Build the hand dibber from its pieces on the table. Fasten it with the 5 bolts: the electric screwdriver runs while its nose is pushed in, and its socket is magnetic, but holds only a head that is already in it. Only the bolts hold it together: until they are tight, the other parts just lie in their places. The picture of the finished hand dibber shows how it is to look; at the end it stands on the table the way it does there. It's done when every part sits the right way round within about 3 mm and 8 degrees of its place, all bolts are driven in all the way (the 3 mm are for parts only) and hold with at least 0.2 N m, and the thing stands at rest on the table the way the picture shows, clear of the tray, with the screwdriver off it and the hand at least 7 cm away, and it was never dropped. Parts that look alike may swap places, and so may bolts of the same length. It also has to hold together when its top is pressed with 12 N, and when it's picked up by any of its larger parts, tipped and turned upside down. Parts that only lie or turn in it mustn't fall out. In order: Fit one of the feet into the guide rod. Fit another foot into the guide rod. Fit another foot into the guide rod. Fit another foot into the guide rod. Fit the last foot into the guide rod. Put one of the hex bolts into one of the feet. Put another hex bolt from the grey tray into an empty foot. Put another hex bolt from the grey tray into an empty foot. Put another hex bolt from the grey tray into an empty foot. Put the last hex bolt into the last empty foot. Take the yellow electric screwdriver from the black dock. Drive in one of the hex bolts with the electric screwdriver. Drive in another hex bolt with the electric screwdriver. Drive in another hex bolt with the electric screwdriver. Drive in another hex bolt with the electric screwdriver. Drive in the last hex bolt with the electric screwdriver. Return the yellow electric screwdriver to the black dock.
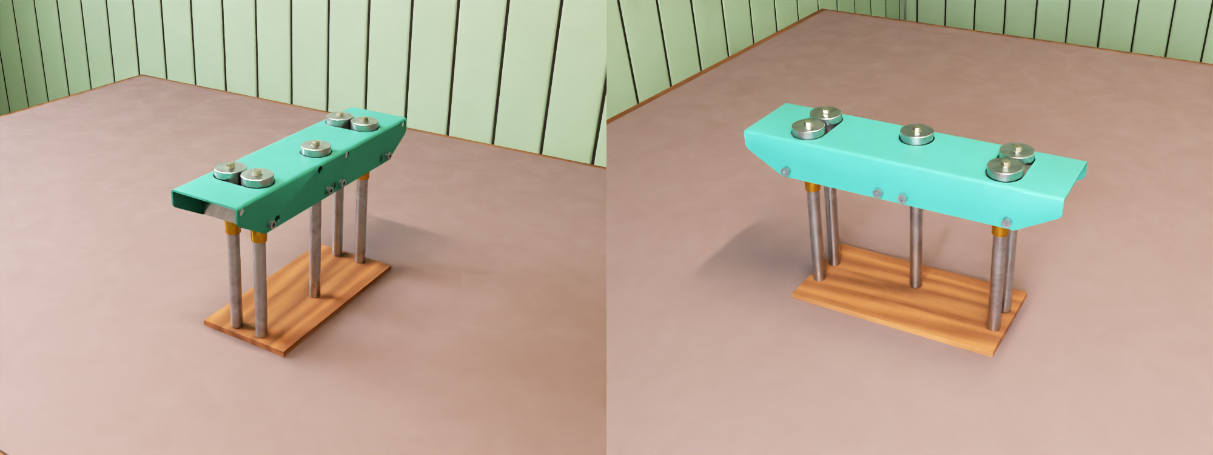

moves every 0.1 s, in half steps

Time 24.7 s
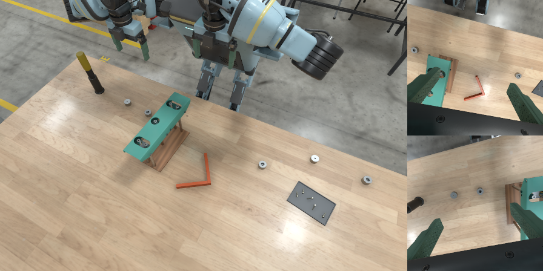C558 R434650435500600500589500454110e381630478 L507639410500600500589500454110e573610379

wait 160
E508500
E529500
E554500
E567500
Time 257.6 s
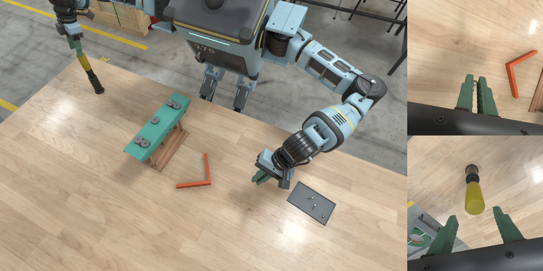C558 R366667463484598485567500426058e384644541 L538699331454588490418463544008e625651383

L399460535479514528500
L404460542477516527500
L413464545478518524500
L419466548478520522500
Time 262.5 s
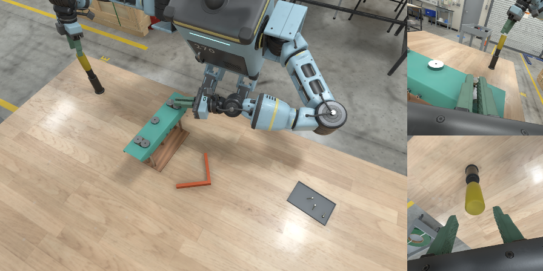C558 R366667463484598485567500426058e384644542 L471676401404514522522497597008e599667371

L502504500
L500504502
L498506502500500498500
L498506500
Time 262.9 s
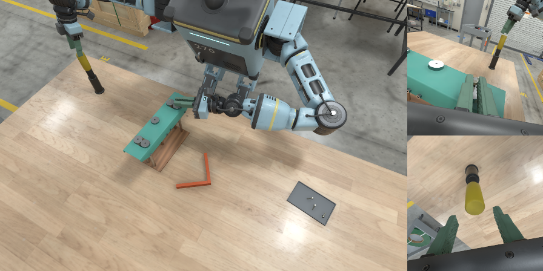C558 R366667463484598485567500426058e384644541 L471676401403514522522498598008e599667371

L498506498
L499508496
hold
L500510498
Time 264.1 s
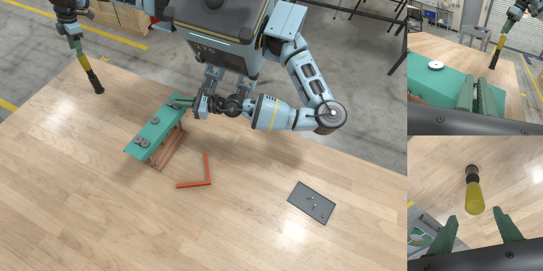C558 R366667463484598485567500426058e384644542 L471676401403514522522498597008e599667371

hold
hold
hold
hold
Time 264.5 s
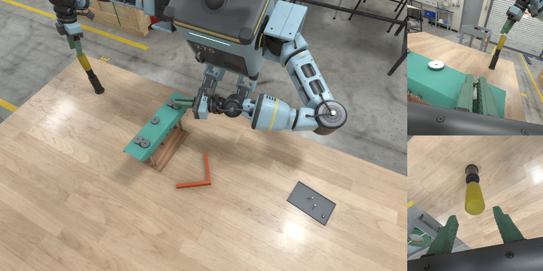C558 R366667463484598485567500426058e384644542 L471676401403514522522498597008e599667371

L500500500502500498500
hold
L500496500500500498500
L502494500
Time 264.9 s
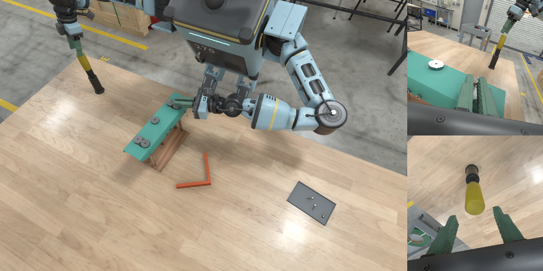C558 R366667463484598485567500426058e384644542 L471676400404515522522497597008e599666371

L502494500
L500496500
hold
hold
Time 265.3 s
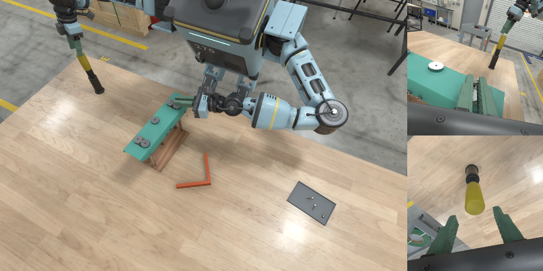C558 R366667463484598485567500426058e384644542 L471675400404515522522498597008e599665371

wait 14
L500502500
L502506500498500500500
L502506500
L500506500
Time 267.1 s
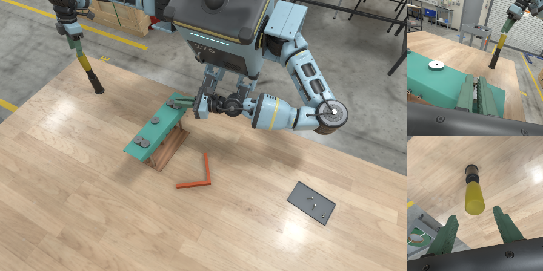C558 R366667463484598485567500426058e384644542 L471676400404515522522498597008e600666371

L500506500
L502504500
hold
L500500502
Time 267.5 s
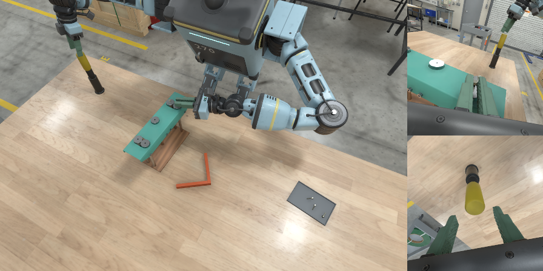C558 R366667463484598485567500426058e384644542 L471677400404515522522499598008e600666371

L498500502
L496500501
hold
L500500498
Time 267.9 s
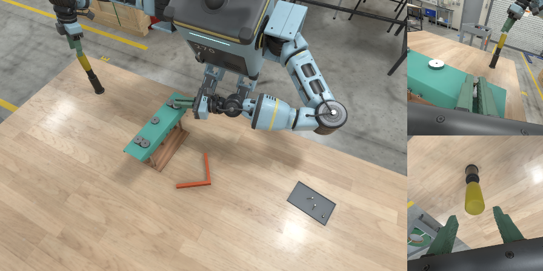C558 R366667463484598485567500426058e385644541 L471677400404515522522498597008e599667371

L502500498
L502500502
L503500504
L501500504
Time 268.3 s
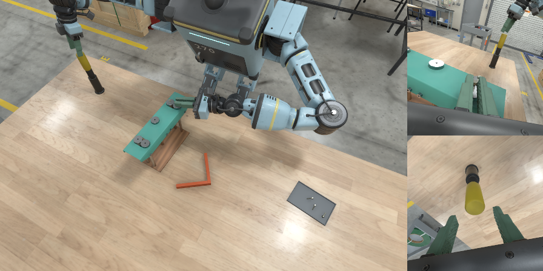C558 R366667463484598485567500426058e384644542 L471677401404515522522499598008e600667371

hold
L498502502
L498502500
L500502498
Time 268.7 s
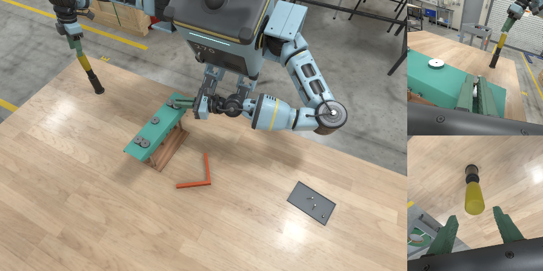C558 R366667463484598485567500426058e384644541 L471677401404515522522498598008e599667371

L500502498
L500504500
L500504502
L500504500
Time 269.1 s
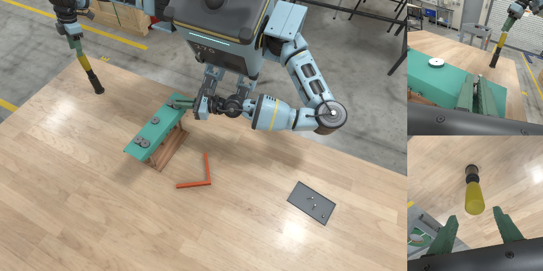C558 R366667463484598485567500426058e384644542 L471678400404515522522499598008e600667371

L500504500
hold
hold
hold
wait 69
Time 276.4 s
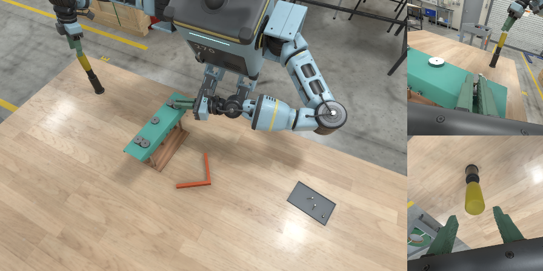C558 R366667463484598485567500426058e384644542 L471678400404515522522498597008e600667371

L500500500500500500515
L500500500500500500509
hold
hold
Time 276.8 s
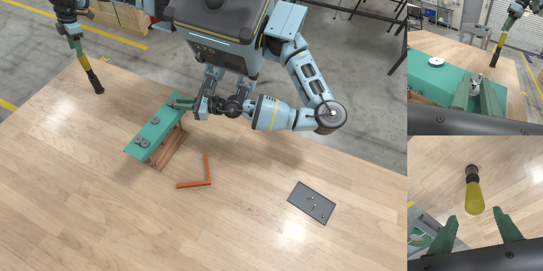C558 R366667463484598485567500426058e384644542 L471678400404515522522498597017e600667371

hold
L508494499
L517486495
L530482476505494495500
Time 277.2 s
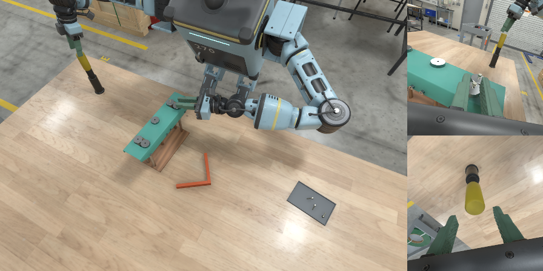C558 R366667463484598485567500426058e384644542 L474676400404515522522498598017e601665371

L540484454510488490500
L542492439515484485500
L535502437521480482500
L531508437523478480500
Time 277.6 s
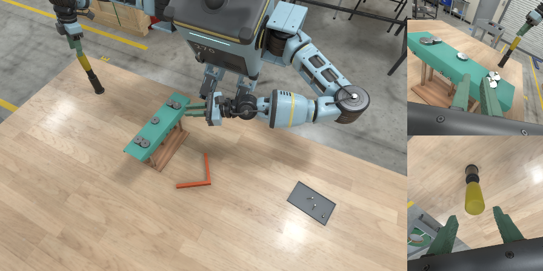C558 R366667463484598485567500426058e385644542 L482675387404524512508483598017e611653373

L529510440523476480500e527472513
L529510440523476481500
L531510439523476481500
L533512439523474483500
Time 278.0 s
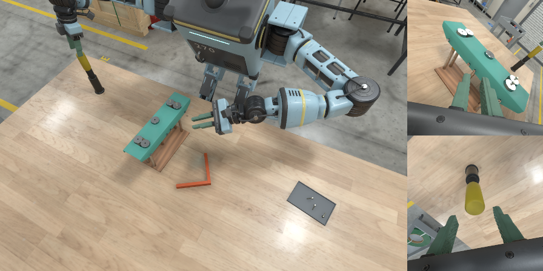C558 R366667463484598485567500426058e385643542 L489677374407536500487467594017e616647376

L534512441523474483500
L536514440523474483500
L536514440524476485500
L536514440524476485500
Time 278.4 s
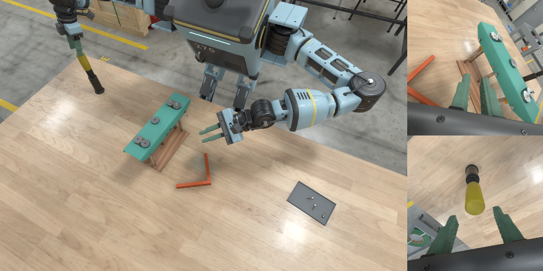C558 R366667463484598485567500426058e385643542 L496681361413547490466454582017e620645379

L536514440524474485500
L538514442524474485500
L542516441524474485500
L544516443526474487500
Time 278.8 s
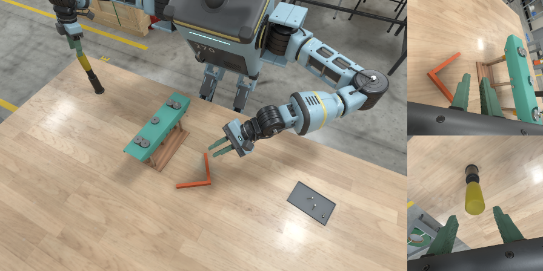C558 R366667463484598485567500426058e385643542 L505684349421559484446445564017e622644380

L544518443526474487500
L546518443524474487500
L546516443524476487500e500490500
Re500504498 L551516446526476485500
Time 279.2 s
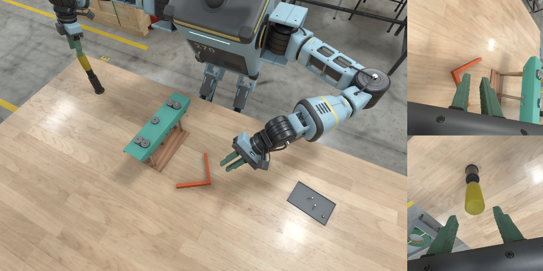C558 R366667463484598485567500426058e385643542 L515687336430569482431440541017e622643381

L555516447526476485500
L561520448526474485500e500494500
L567518447524474485500
L572524450525476483500
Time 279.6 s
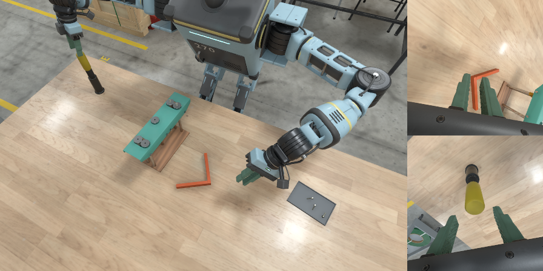C558 R366667463484598485567500426058e385643542 L529692325441579484419443516017e622642381

L575526454525478481500
L579522457523478481500
L586522460523478480500e493494495
Re500506498 L593524462522478478500
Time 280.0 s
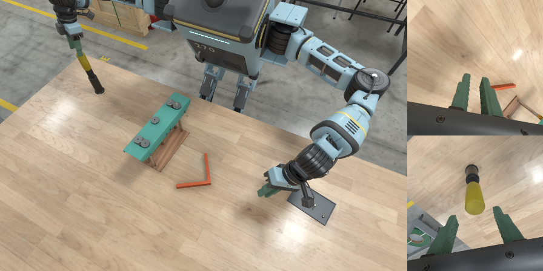C558 R366667463484598485567500426058e385642542 L547696316455589491411454493017e621642380

L593528466522478476500e490494492
L601532473520480474500
L605524474516482475500
L610532481513482473500
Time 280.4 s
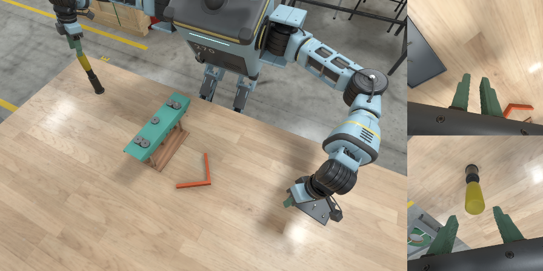C558 R366667463484598485567500426058e384644541 L569703310473596499407473474017e620642379

L611532483511484472500e498498498
L607536486507486470500
L604540489503486471500
L596548492499488474500
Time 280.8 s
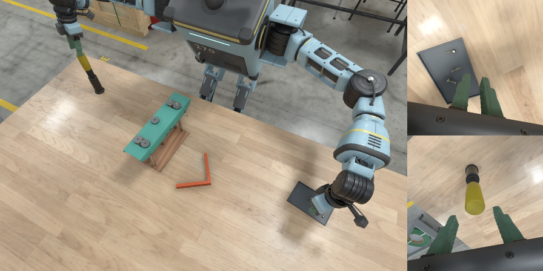C558 R366667463484598485567500426058e384644541 L591711308493600501407494463017e620643379

L582552495498492480500
L553548498498496488500
L522536498
L504520499
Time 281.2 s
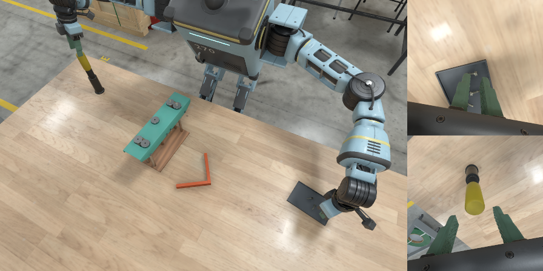C558 R366667463484598485567500426058e384644541 L601720307500600500408500460017e621646379

hold
hold
hold
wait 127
L499496504500498500500
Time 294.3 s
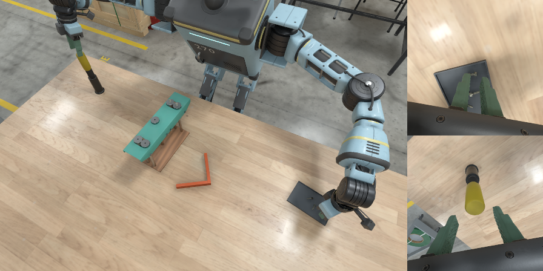C558 R366667463484598485567500426058e384644541 L601720307500600500408500460017e621646379

L498492509500494500500
L498490513500488500500
L497490515500478500500e512488508
L497490515500470500500
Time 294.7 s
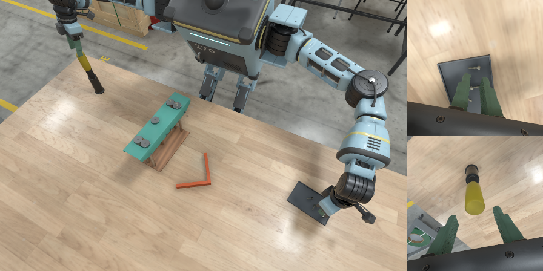C558 R366667463484598485567500426058e384644541 L600718310500600500414500449017e623645381

L495488515500466500500
L497490519502464500500
L495490517500464500500
L495488515500462500500
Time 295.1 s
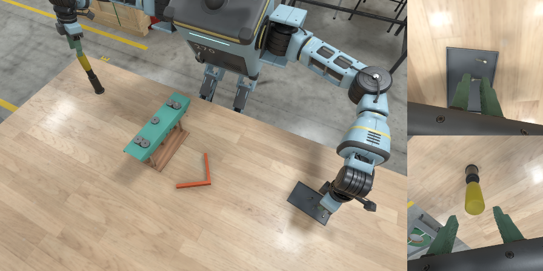C558 R366667463484598485567500426058e384644541 L599716314500600500430500428017e626644383

L495486515500462500500
L495488517500464500500
L495490517500464502500
L497492517500464502500
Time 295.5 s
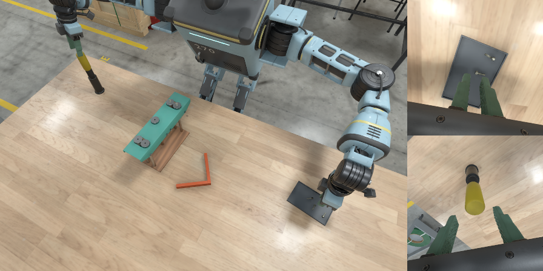C558 R366667463484598485567500426058e384644541 L598713317500600500453500412017e629644386

L495494519502464500500
L495496519502464500500
L493500518500464500500
L495506515500464500500
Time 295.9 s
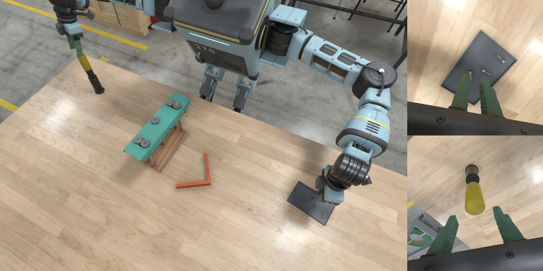C558 R366667463484598485567500426058e384644541 L597713321500600500478500402017e631644388

L494512513500464500500
L498518511500466500500e503496504
L499522506500470500500
L501524504500480500500
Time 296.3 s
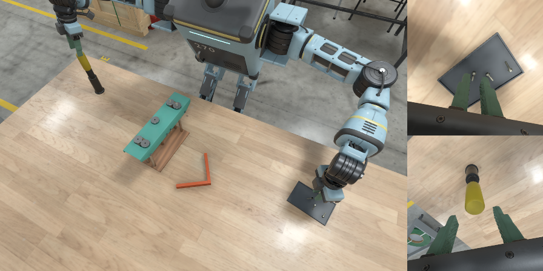C558 R366667463484598485567500426058e385643542 L596717323500600500502500400017e632644389

L499528504
L498520500
L500508500
hold
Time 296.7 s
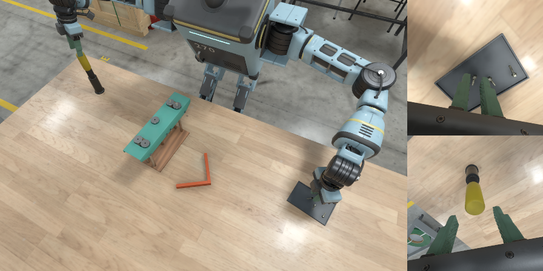C558 R366667463484598485567500426058e385643542 L596720323500600500503500400017e631645389

hold
hold
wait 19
L500504500
L500508500
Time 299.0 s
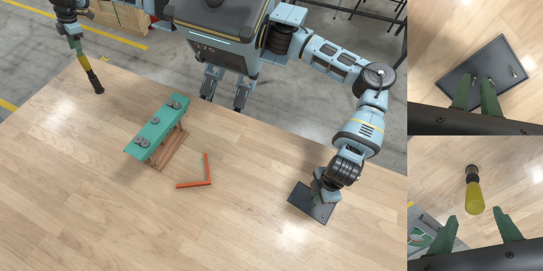C558 R366667463484598485567500426058e385643542 L596720323500600500503500400017e631645389

L500514500
L500522500500498500500
L500524500
L500518500
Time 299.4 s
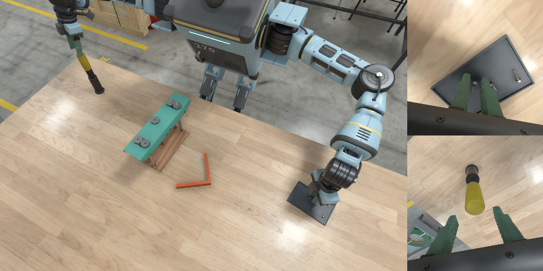C558 R366667463484598485567500426058e385643542 L596725323500600500504500400017e631646388

L500510500
hold
hold
L500500500500500500483
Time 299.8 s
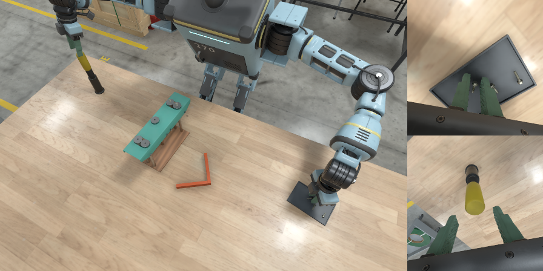C558 R366667463484598485567500426058e385643542 L596726323500600500504500400017e631646388

hold
hold
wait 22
L500494500
L500484500
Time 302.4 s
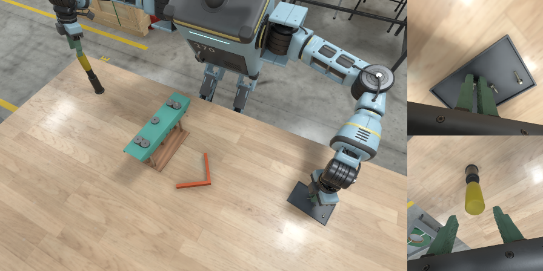C558 R366667463484598485567500426058e385643542 L596725323500600500504500400008e631646388

L491468504502496502500
L468454514505488505500
L449450522510480508500
L440456525514472512500
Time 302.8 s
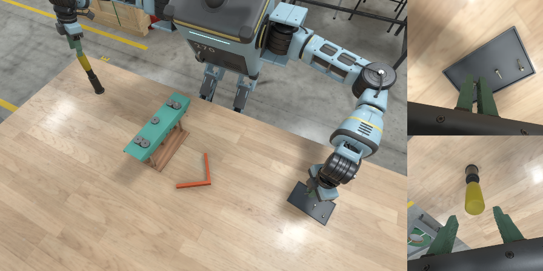C558 R366667463484598485567500426058e385643542 L591717326497600503512504401008e631644388

L436464526517468513500
L434470529516468511500e488488488
Re500506498 L434472529518468511500
L434472531518468511500e488490488
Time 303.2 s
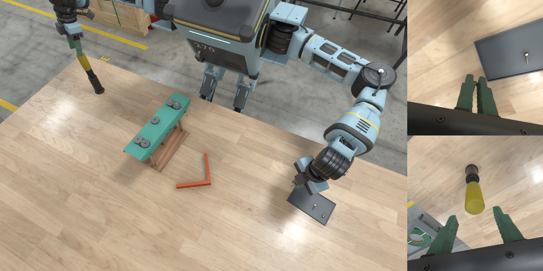C558 R366667463484598485567500426058e385643542 L576709332486598513535517408008e629643386

Re499508496 L434474531520470510500
L429470525520470508500e481486483
Re500506498 L434480529521470506500
L432474527520470508500e483486487
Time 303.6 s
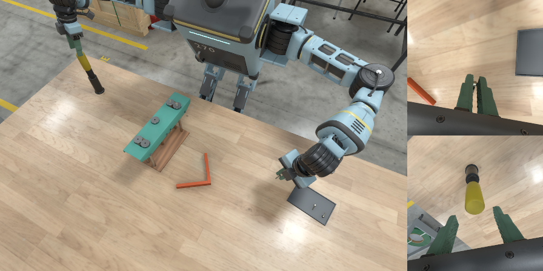C558 R366667463484598485567500426058e385643542 L562703338476594523553532421008e625641383

Re500506498 L435482532524470508500
L432476529523470506500e481490485
L434482531525470503500
L430474527523472506500
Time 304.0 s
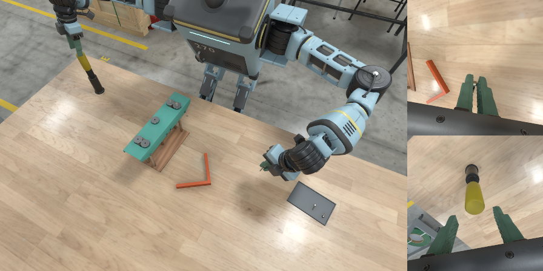C558 R366667463484598485567500426058e385643542 L548699344466588532567547442008e621640380

L432482529525472503500
L432478529527474503500e477492484
L434476529527474503500
L432474529527474501500
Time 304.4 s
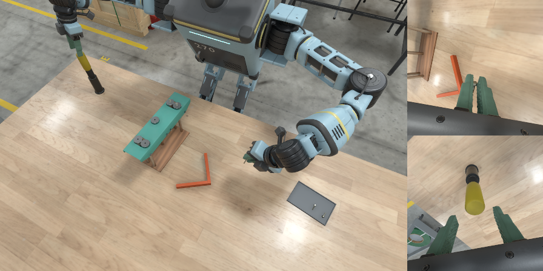C558 R366667463484598485567500426058e385643542 L533694351457580541575557467008e616639376

L431474531529474501500
L433474531531476500500
L434476529531476500500e473494485
L434476527531478500500
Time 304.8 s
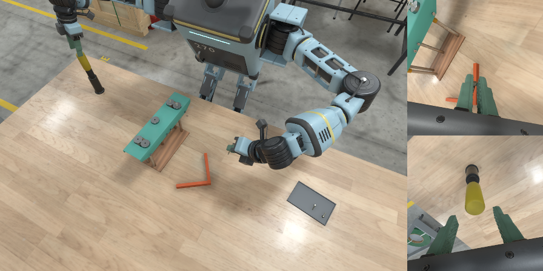C558 R366667463484598485567500426058e385643542 L518689357449571549579561494008e610638373

L432474529530478498500
L430474529530478498500
L430476529532480498500
L433476531532482498500e466524484
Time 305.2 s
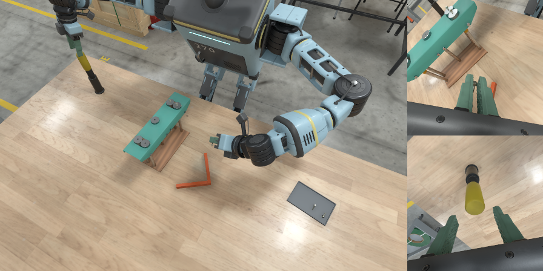C558 R366667463484598485567500426058e385643542 L503684363442560555579558521008e602639369

Re500504498 L432476529532482496500e469534485
L434474529534482496500e467538488
L432470527534484496500e463534489
L432480527536484495500e459542489
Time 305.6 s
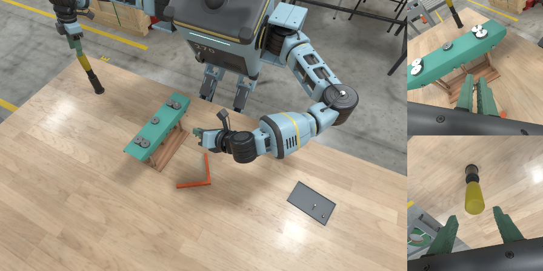C558 R366667463484598485567500426058e384643542 L489678370436548560577547544008e595646366

L432478527536486495500e458544492
L434478529536486495500e456544494
L434482531535488493500e455546496
L434478529535488493500e451546497
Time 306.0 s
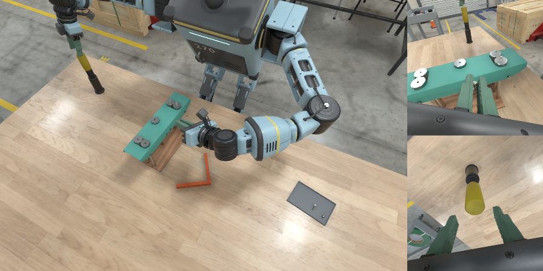C558 R366667463484598485567500426058e385643542 L474673376432534565573530561008e585655365

L432480527535490493500e447548500
L430482527536492495500e442550505
L430488527532492496500e439552509
L430504527526494495500e437554514
